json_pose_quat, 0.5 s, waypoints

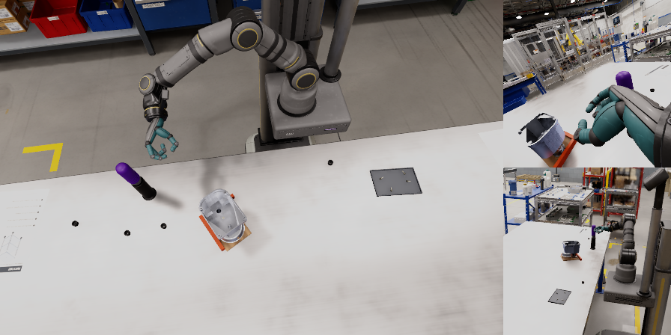R 332 -431 192, 68 60 -43, 66 -75 -1, 8, tips 14 25 91, 15 54 92, 5 37 63. Base. Camera 752 -216 870, -46 1 -89, 11 99 -4
{"arm": {"position": [0.332, -0.431, 0.192], "rotation": [0.193, -0.790, -0.298, -0.500], "gripper": 0.008, "thumb": [0.014, 0.025, 0.091], "index": [0.015, 0.054, 0.092], "middle": [0.005, 0.037, 0.063]}, "base": [0.000, 0.000, 0.000]}

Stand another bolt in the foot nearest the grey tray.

{"arm": {"position": [0.364, -0.265, 0.162], "rotation": [0.244, -0.731, -0.554, -0.315], "gripper": 0.003, "thumb": [0.014, 0.026, 0.090], "index": [0.015, 0.052, 0.092], "middle": [0.005, 0.037, 0.062]}}
